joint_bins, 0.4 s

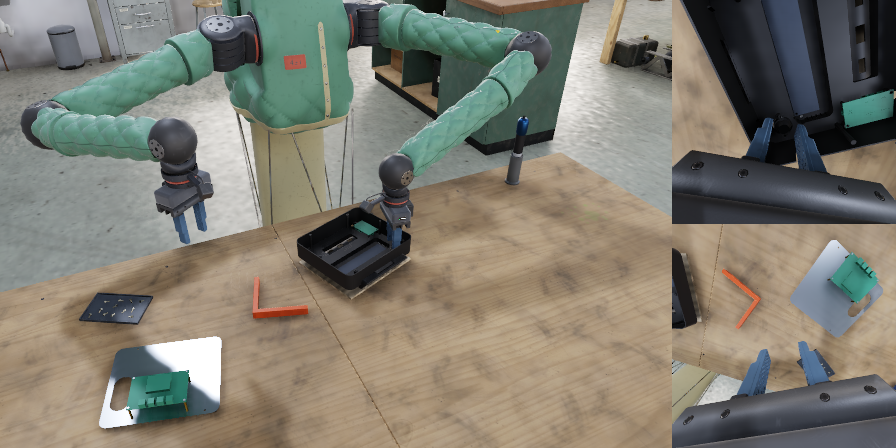R joints 69 68 -61 105 -95 101 -1, 732 -482 272, 0 0 -100, 58 -81 0, 40. L joints 92 29 -113 108 -96 68 -20, 691 19 65, 0 0 -100, -99 17 0, 32. Torso joints 672. Camera 1693 -548 913, -76 31 -57, 39 92 -2

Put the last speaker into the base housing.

128 128 128 128 128 128 128 93 128 128 128 128 128 128 129 0 128
